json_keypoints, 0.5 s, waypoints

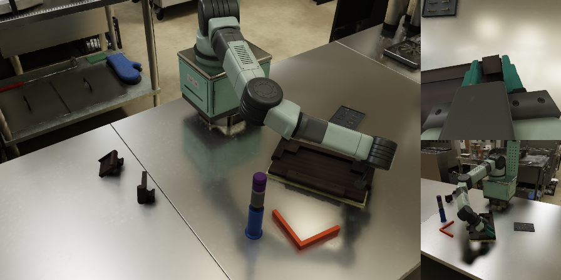R 522 185 56, -36 61 -70, 86 51 -1, 39. Camera 972 -709 882, -63 42 -65, 56 83 0
{"arm": {"points": [566.1, 111.7, 140.9, 497.2, 170.0, 56.5, 547.7, 199.6, 56.2]}}

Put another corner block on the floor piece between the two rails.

{"arm": {"points": [569.6, 105.1, 157.1, 500.7, 163.4, 72.7, 551.2, 193.1, 72.3]}}
